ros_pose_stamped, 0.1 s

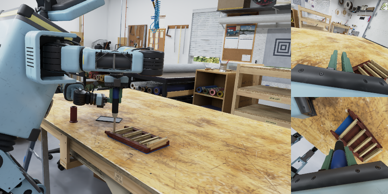R 388 -155 190, 0 0 -100, 87 -48 0, 32. L 497 -27 154, 87 -49 -7, -49 -87 2, 14. Base. Camera -310 -1119 447, 67 72 -19, 74 -67 6
right_pose: {position: {x: 0.3884, y: -0.1545, z: 0.1901}, orientation: {x: 0.862, y: 0.508, z: 0.001, w: 0.001}}
right_gripper: {position: 0.0321}
left_pose: {position: {x: 0.4969, y: -0.0272, z: 0.1543}, orientation: {x: 0.708, y: -0.180, z: 0.658, w: 0.180}}
left_gripper: {position: 0.0137}
base: {forward: 0.0000, left: 0.0000, turn_left: 0.000}

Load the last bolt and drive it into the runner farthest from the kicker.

right_pose: {position: {x: 0.3881, y: -0.1549, z: 0.1863}, orientation: {x: 0.864, y: 0.504, z: 0.001, w: 0.000}}
right_gripper: {position: 0.0001}
left_pose: {position: {x: 0.4973, y: -0.0272, z: 0.1541}, orientation: {x: 0.709, y: -0.180, z: 0.658, w: 0.180}}
base: {forward: 0.0000, left: 0.0001, turn_left: 0.000}
